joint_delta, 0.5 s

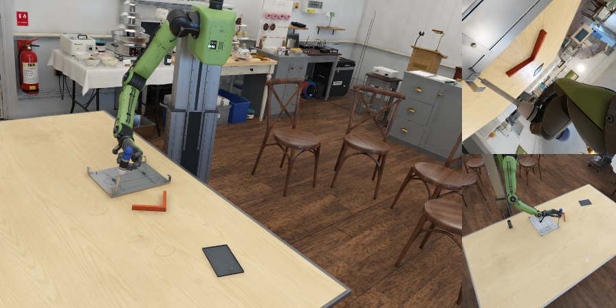R joints -14 31 68 29 -71, 463 -436 915, 84 -54 1, 52 82 -25, 26, tips 16 28 123, 23 69 125, 6 69 125, -10 43 56. Torso joints 871. Base. Camera 1931 -653 1657, -83 38 -40, 35 93 15

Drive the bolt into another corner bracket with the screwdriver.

R499501501500500485t501525491i498487496m499488496r500500500 B500500500
